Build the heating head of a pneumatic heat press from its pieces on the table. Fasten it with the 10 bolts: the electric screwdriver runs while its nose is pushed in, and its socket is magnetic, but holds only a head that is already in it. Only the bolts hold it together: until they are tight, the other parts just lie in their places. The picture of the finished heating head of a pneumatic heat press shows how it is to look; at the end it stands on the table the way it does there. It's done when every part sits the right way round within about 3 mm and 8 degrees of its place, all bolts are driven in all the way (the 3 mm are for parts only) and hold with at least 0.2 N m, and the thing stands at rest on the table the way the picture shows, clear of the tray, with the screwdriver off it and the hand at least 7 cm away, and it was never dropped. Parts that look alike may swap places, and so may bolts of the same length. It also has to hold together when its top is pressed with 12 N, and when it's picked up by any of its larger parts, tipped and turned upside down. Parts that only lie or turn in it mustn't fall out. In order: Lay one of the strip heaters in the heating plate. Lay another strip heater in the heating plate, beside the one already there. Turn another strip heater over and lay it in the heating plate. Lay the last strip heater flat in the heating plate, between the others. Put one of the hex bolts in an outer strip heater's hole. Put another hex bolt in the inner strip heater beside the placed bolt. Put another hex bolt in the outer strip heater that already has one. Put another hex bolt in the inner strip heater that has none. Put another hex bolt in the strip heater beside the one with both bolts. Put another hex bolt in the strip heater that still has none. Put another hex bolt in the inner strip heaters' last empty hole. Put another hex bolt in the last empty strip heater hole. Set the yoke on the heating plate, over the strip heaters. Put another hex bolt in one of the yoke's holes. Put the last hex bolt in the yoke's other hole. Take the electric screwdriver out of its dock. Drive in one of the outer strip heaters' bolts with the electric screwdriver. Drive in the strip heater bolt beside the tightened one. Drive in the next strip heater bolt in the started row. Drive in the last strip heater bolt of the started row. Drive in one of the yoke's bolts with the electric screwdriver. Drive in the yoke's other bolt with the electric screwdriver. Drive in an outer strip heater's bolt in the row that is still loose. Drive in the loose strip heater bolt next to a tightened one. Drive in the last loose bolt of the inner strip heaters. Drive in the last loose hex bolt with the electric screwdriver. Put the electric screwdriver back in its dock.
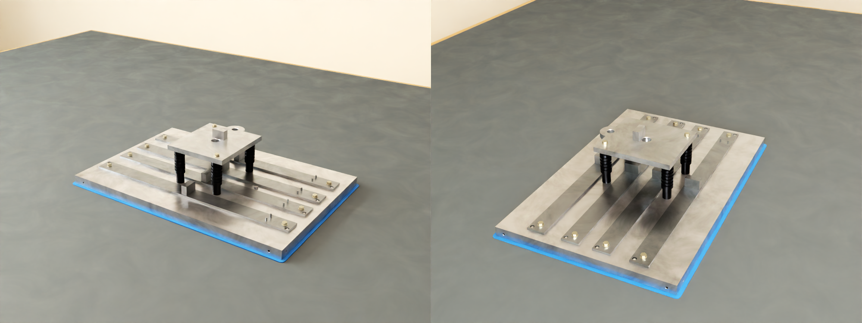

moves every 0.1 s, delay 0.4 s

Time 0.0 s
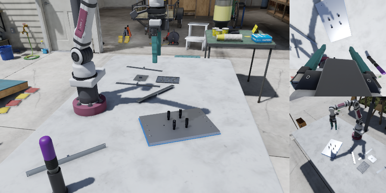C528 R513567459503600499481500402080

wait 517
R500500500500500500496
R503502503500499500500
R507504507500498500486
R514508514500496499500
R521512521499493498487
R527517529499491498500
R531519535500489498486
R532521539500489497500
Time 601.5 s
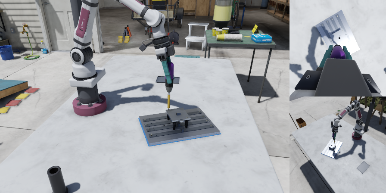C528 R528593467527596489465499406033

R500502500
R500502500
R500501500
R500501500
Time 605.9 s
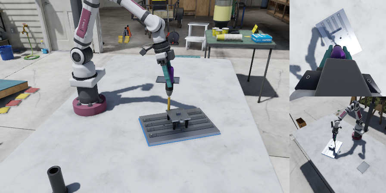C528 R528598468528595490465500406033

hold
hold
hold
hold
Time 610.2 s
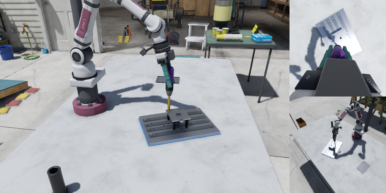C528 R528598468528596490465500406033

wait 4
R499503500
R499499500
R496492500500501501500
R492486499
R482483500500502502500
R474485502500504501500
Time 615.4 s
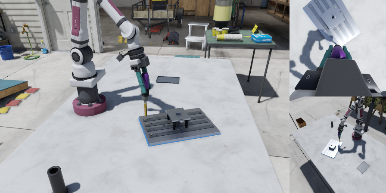C528 R501605469526596486453500412033

R499502499
R500503500
R500502500
R500502500
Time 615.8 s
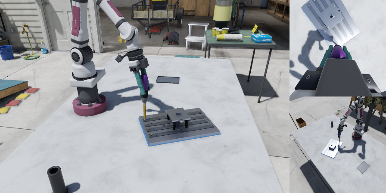C528 R500606468526596486453500412033

R500502500
R500502500
R500503500
R500504499
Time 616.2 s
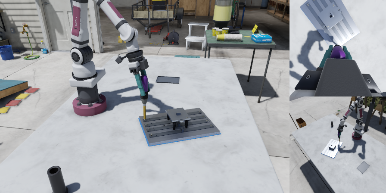C528 R500607467526596486453499412033

R500505499
R500505499
R500506499
R500507500
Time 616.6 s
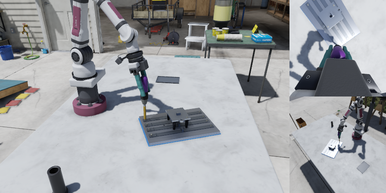C528 R500608467526595486453500412033

R499506500
hold
hold
hold
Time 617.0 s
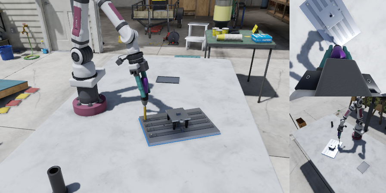C528 R501609467526596486453500412033

hold
hold
hold
R500505500
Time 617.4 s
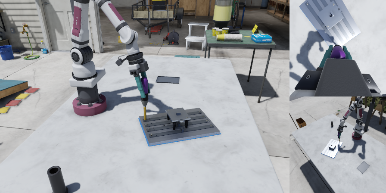C528 R501610467526595486453500412033

R499505500
R499505500
hold
hold
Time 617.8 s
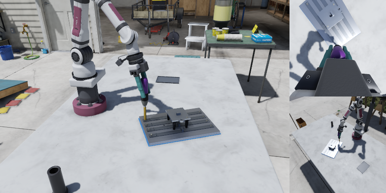C528 R501610467526595486453500412033

hold
hold
R499505500
hold
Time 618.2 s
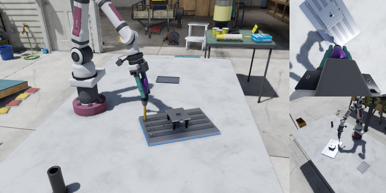C528 R501610467526595486453500411033

hold
hold
hold
R499505500
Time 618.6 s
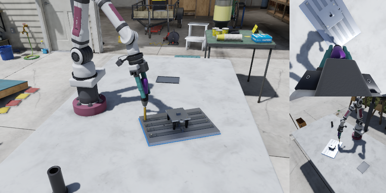C528 R501610467526595486453500411033

hold
hold
hold
hold
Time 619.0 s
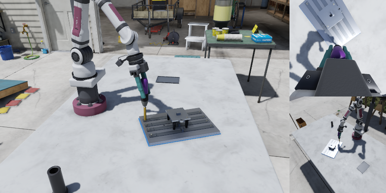C528 R501610467526595486453500411033

R500505500
hold
hold
hold
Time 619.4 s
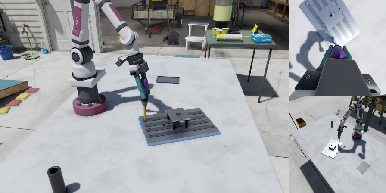C528 R501610467526595486453500412033

hold
hold
hold
R499505500
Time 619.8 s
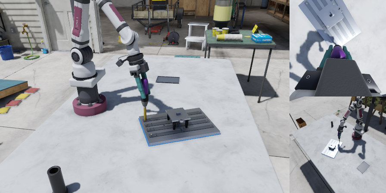C528 R501610467526596486453500411033

hold
hold
hold
hold
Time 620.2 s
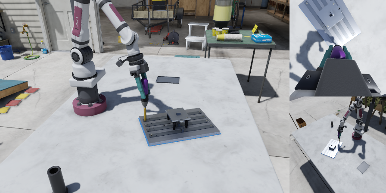C528 R501611467526596486453500411033

hold
hold
hold
hold
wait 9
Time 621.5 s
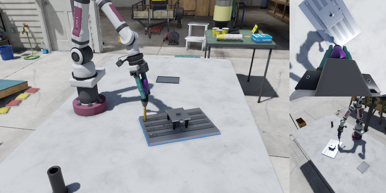C528 R501611467526595486453500412033

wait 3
R499503500
R499500500
R499495500
R499490499
R500488496500501500500
R502487492500502500500
R504492486500503500500
R504496481499505500500
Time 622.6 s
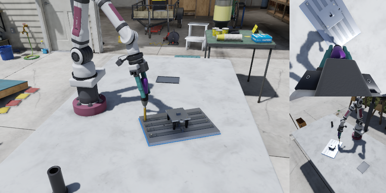C528 R501610467526595486453500411033

R504499481499505500500
R503501484499504500500
R502503490
R501502495500501500500
